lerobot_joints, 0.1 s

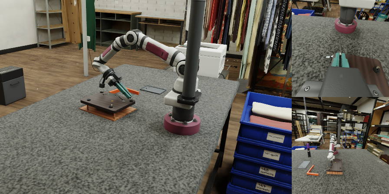R joints 8 65 67 -48 127 132, 312 -57 82, -80 8 -59, 9 100 1, 6. Camera -286 1144 587, 36 -86 -36, -92 -40 4
{"j1.pos": 8.4, "j2.pos": 64.8, "j3.pos": 67.2, "j4.pos": -47.6, "j5.pos": 127.1, "j6.pos": 132.0, "grip.pos": 8}

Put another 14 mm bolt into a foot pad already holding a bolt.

{"j1.pos": 8.4, "j2.pos": 65.2, "j3.pos": 66.6, "j4.pos": -48.0, "j5.pos": 127.6, "j6.pos": 131.9, "grip.pos": 8}
